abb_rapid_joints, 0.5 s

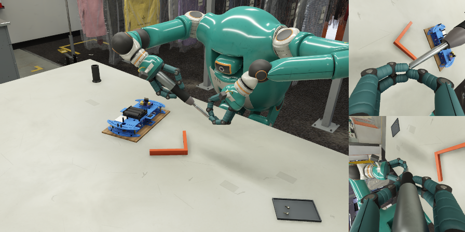R joints 109 34 -52 58 124 -88 111, 548 75 217, -39 68 -63, 31 -54 -78, 21, tips 0 -19 145, 12 20 146, -12 19 146. L joints 85 93 -58 126 -84 45 -44, 486 175 117, 31 -53 -79, -24 -85 48, 0, tips 0 7 129, 12 -5 130, -12 -4 130. Torso joints 371. Base. Camera 1273 739 651, -64 -60 -48, -68 73 0
T_ROB_R: MoveAbsJ [109.3,33.9,-52.3,57.8,123.9,-88.1,110.6], vmax, fine, tool0;
T_ROB_R: g_MoveTo 21.1;
T_ROB_R: Set_thumb [0.0,-19.1,144.8];
T_ROB_R: Set_index [11.5,19.5,146.3];
T_ROB_R: Set_middle [-11.5,18.6,146.1];
T_ROB_L: MoveAbsJ [84.9,92.8,-57.9,126.4,-83.6,44.7,-44.2], vmax, fine, tool0;
T_ROB_L: g_MoveTo 0.0;
T_ROB_L: Set_thumb [0.0,6.6,128.8];
T_ROB_L: Set_index [11.5,-5.1,130.2];
T_ROB_L: Set_middle [-11.5,-3.9,130.3];
Set_torso [370.8];
Set_base [0.0,0.0,0.0];

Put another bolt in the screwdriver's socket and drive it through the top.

T_ROB_R: MoveAbsJ [113.2,35.8,-53.4,54.3,121.8,-93.5,109.5], vmax, fine, tool0;
T_ROB_R: g_MoveTo 6.1;
T_ROB_R: Set_thumb [0.0,6.8,132.7];
T_ROB_R: Set_index [11.5,-4.5,135.3];
T_ROB_R: Set_middle [-11.5,-1.1,138.2];
T_ROB_L: MoveAbsJ [81.2,96.6,-58.7,123.1,-78.6,45.3,-43.1], vmax, fine, tool0;
T_ROB_L: g_MoveTo 14.0;
T_ROB_L: Set_thumb [0.0,16.0,128.7];
T_ROB_L: Set_index [11.5,-15.4,130.2];
T_ROB_L: Set_middle [-11.5,-15.2,130.2];
